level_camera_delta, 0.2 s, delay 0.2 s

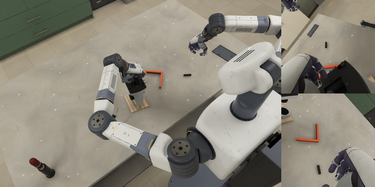R 258 872 862, 19 97 -18, -70 26 66, 14, tips 17 26 107, 17 67 107, 6 43 74, -10 40 66, -22 39 59. L -81 956 772, -4 100 9, -92 0 -39, 15, tips 17 -26 106, 17 -69 108, 7 -44 74, -10 -42 63, -21 -39 57. Base. Camera 1165, -5 81 58, 100 6 0

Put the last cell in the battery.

R500500500500500500501i500500500m500500500r500500500l500500499 L500492500500500500499t500500500i500502500m500500499r501502503l500500502
